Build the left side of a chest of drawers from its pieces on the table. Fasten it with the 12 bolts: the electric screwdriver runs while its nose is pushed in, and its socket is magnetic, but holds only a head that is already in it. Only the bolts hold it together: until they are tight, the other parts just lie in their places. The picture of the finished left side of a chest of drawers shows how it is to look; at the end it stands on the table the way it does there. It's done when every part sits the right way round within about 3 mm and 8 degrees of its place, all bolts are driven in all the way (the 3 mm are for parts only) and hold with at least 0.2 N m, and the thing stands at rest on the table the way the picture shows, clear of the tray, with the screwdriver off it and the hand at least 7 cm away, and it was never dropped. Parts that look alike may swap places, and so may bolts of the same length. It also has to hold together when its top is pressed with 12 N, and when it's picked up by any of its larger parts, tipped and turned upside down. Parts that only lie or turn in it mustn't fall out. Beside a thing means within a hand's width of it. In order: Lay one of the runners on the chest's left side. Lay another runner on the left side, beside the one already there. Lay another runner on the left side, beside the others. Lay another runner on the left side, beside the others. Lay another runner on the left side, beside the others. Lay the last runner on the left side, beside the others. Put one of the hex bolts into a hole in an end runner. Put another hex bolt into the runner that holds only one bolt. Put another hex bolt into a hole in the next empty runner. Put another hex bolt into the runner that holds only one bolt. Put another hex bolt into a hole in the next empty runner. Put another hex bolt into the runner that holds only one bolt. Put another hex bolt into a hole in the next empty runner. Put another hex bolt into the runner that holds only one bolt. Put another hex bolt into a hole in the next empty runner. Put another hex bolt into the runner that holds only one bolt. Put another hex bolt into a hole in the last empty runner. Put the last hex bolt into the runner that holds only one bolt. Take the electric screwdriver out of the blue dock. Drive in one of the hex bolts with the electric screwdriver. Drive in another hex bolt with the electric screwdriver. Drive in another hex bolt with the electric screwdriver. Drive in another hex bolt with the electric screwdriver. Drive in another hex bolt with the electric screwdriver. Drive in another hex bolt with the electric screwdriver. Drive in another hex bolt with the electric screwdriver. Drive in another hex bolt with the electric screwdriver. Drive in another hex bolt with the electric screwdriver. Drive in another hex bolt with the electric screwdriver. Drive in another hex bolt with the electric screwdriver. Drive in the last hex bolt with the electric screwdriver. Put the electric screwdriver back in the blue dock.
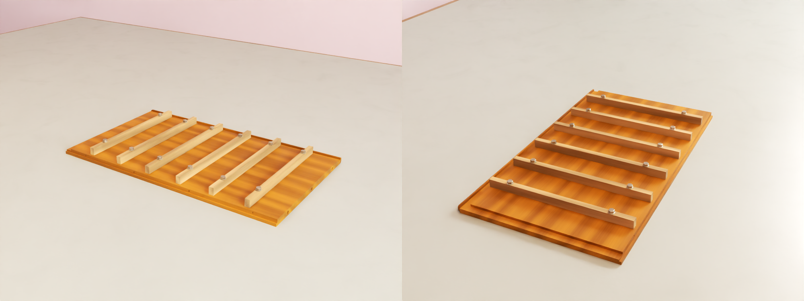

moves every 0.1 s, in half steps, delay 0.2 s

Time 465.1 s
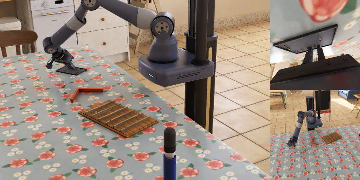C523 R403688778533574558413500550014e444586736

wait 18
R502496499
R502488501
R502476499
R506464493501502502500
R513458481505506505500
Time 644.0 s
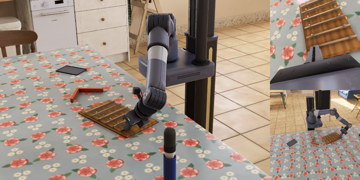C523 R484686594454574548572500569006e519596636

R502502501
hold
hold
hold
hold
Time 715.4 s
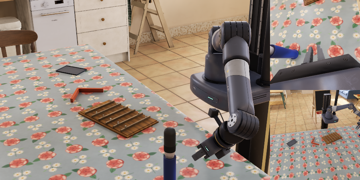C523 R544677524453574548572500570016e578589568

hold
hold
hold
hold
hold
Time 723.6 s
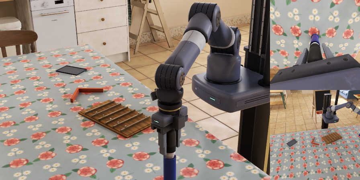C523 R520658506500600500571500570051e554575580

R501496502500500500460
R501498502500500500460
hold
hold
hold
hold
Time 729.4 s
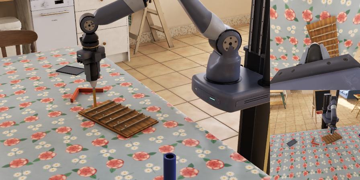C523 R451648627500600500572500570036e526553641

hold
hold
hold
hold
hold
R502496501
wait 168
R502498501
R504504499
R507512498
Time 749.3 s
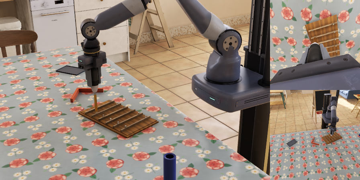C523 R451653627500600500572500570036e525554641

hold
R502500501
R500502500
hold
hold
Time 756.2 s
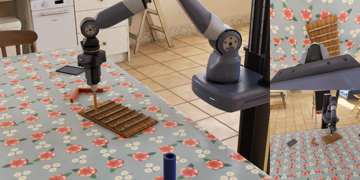C523 R451652627500600500572500570036e525554641

R503500503500466500500
R502500501500466500500
R504498501500468500500
R504498501500472500500
R501496502500484500500
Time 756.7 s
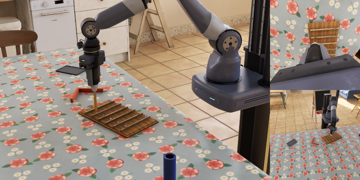C523 R451652627499600500552500585036e525554641

hold
hold
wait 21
R502498501
hold
R502500501
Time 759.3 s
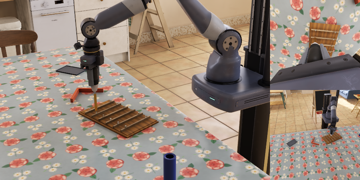C523 R451652627500600500541500591036e525554641

R502500501
R504500501
hold
R502498501
R502500501
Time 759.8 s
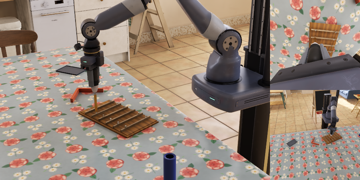C523 R452653627500600500541500591036e525554641

R502500501
R502502501
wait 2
R500502500
hold
R502502501
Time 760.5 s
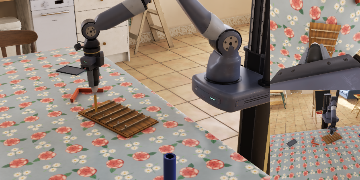C523 R451653627500600500541500591036e524554641

hold
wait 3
R502504501
R502508501
R502510501
hold
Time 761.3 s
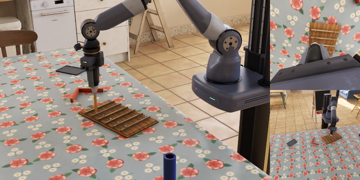C523 R451654627500600500541500591036e524554641

R502508501
R502510501
R502508501
R502510501
hold
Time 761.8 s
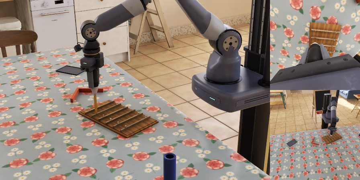C523 R451655627500600500541500591036e524555641

R502510501
hold
R502510501
hold
R501512502
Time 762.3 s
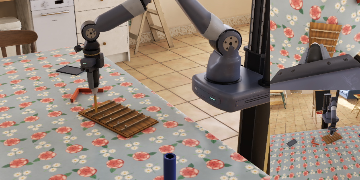C523 R451655627500600500541500591036e524555641

hold
hold
hold
hold
hold
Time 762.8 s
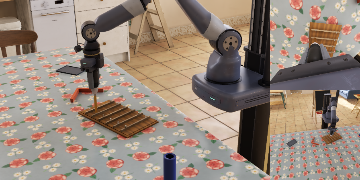C523 R451655627500600500541500591036e524555641

R502510501
hold
R502516501
R502520501
R502526501
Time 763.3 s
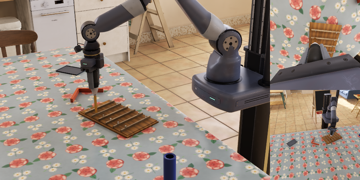C523 R451655627500600500541500591036e524555641

R502528501
R502530501
hold
hold
R502532501
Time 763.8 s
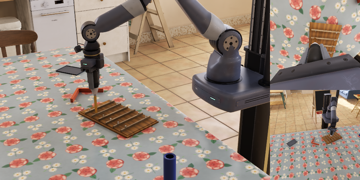C523 R451656627500600500541500591036e523555641

hold
hold
hold
hold
hold
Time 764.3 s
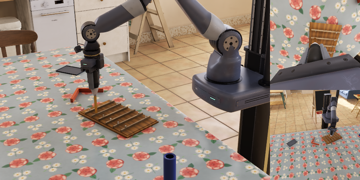C523 R451656627500600500541500591036e523555641

hold
hold
hold
R502532501
hold
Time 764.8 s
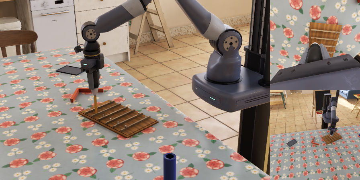C523 R451656627500600500541500591036e523555641

hold
hold
hold
hold
hold
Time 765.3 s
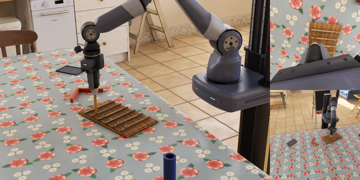C523 R451656627500600500541500591036e523555641

hold
R502532501
hold
hold
hold
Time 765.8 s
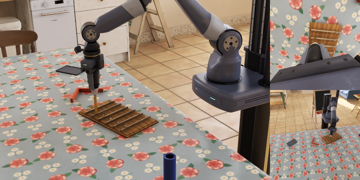C523 R451656627500600500541500591036e523556641

hold
hold
R502532501
hold
hold
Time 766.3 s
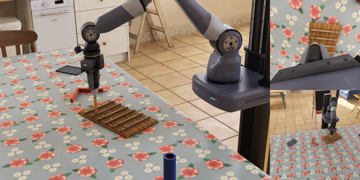C523 R451656627500600500541500591036e523556641

hold
hold
R502532501
hold
hold
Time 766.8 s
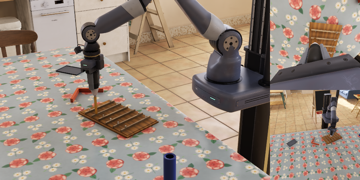C523 R451657627500600500541500591036e523556641

hold
hold
hold
hold
hold
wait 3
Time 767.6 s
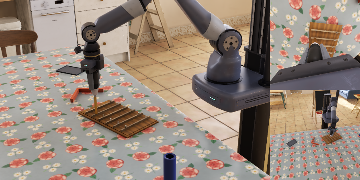C523 R451657627500600500541500591036e523556641

hold
hold
R502528501
R502518501
R502512501
R502510501
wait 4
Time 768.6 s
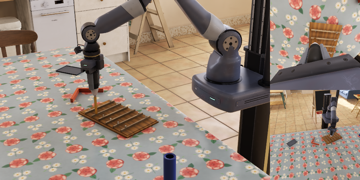C523 R451657627500600500541500591036e523555641

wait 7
R503510503
R503508505498500501500
R506506510493500504500
R507506514488500505500
R508506517486500507500
R509508519484500506500
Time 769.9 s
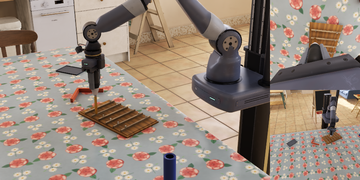C523 R452656628498600496541505591036e524554642

R511510521483500508500
R511510521483500508500
R509510519484500506500
R509512519486500507500
R511512520486500507500
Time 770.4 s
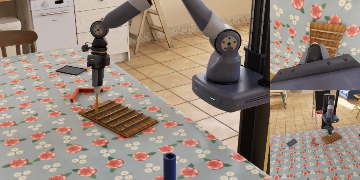C523 R454657633490597479539523589036e528550649

R509512519486502507500
R509514519486502505500
R509514519486500505500
R508514517488500505500
R507510512495500503500
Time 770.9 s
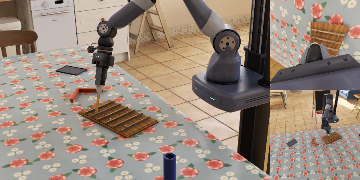C523 R456659638483591463537541583036e529549656

R504502507500500500500
R505494505
R499486502507500498500
R492476498512500495500
R481472495519502492500
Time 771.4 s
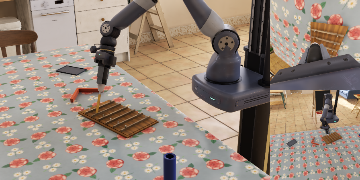C523 R457658641481589459536545581036e530548659

R473474491525502490500
R468478487528502487500
R466480487530502487500
R466484487530500487500
R469486486528500489500
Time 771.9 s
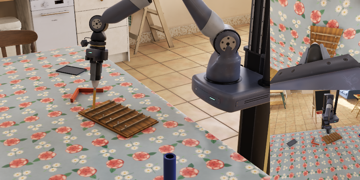C523 R451652638491597479541523588036e528549653

R474492487523502492500
R486496492514502493500
R494498498507500496500
R498498499
R500498500
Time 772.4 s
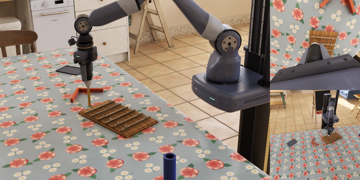C523 R444651636500600499543501590036e521557645

hold
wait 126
R502498501
R502500501
R504504499
R504504499
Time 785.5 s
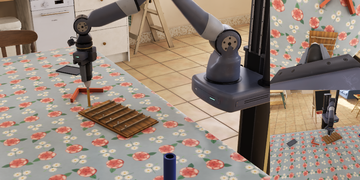C523 R443651635500600500542500591036e520558645

R502502501
R502502501
hold
R502500501
hold
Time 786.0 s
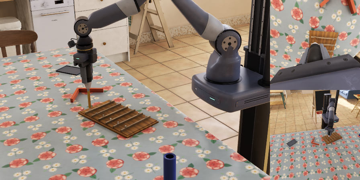C523 R444653635500600500542500591036e520558645

R502500501
hold
R502500501
hold
R501500502
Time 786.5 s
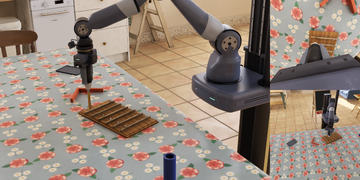C523 R444653635500600500542500591036e520558645

hold
R499498502
hold
hold
hold
